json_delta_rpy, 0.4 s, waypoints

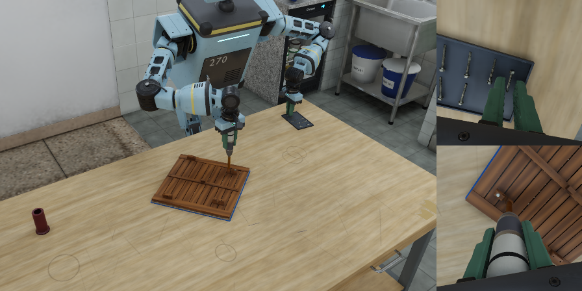R 483 -246 162, 1 1 -100, 2 -100 -1, 31. L 254 296 25, 0 0 -100, -100 6 0, 12. Base. Camera 1628 -1096 1143, -67 47 -57, 56 83 3

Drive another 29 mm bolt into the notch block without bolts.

{"right": {"position": {"x": -0.7, "y": -1.2, "z": -4.2}, "rotation": {"roll": -0.4, "pitch": 0.3, "yaw": 0.0}, "grip": 0.01}, "left": {"position": {"x": 1.0, "y": -0.3, "z": -6.3}, "rotation": {"roll": 0.0, "pitch": 0.1, "yaw": 0.0}}, "base": {"forward": 0.1, "left": -0.1, "turn_left": 0.0}}
